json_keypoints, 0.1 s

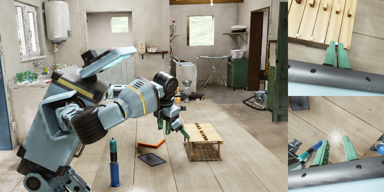R 476 -337 1064, -1 33 -94, 65 -71 -26, 32. L 625 39 892, 62 0 -78, 0 -100 0, 6. Base. Camera 412 -1387 1416, -1 98 -20, 100 1 -3
{"right": {"points": [477.3, -377.2, 1177.2, 459.3, -318.8, 1070.8, 493.0, -355.7, 1057.4]}, "left": {"points": [550.1, 38.6, 985.7, 625.0, 26.0, 891.8, 624.9, 52.1, 891.9]}, "base": [0.0, 0.0, 0.000]}

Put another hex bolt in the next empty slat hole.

{"right": {"points": [477.3, -377.0, 1177.4, 459.3, -318.5, 1070.9, 493.0, -355.4, 1057.5]}, "left": {"points": [551.3, 38.9, 983.8, 626.0, 29.1, 890.0, 626.0, 49.1, 890.0]}, "base": [0.0, 0.2, 0.000]}
